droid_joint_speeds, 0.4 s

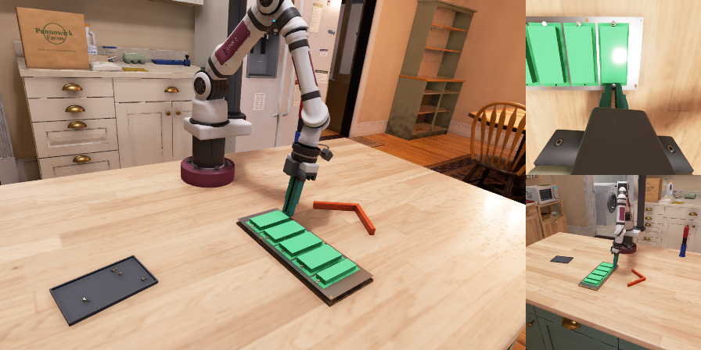R joints -16 36 118 -27 35 117, 336 57 34, -1 -17 -99, -100 7 0, 6. Camera 863 -447 431, -73 56 -39, 58 81 9

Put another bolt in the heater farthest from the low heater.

[0.01, 0.02, -0.01, 0.04, -0.01, -0.04, 1.00]
